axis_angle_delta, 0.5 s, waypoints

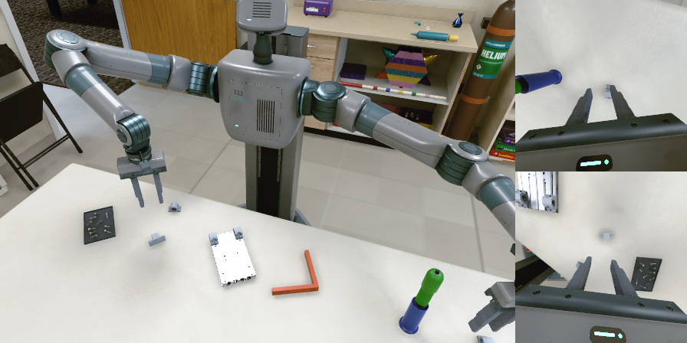R 496 -206 127, 0 0 -100, 61 -79 0, 46. L 537 752 66, -2 -15 -99, -42 90 -13, 44. Base. Camera 1135 379 889, -73 -27 -63, -35 94 1

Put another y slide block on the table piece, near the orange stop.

right position: 0.0 0.0 0.0
left position: 1.1 2.1 -0.6; rotation: 0.51 -0.12 -0.85 16.9
base: 0.0 0.0 0.0
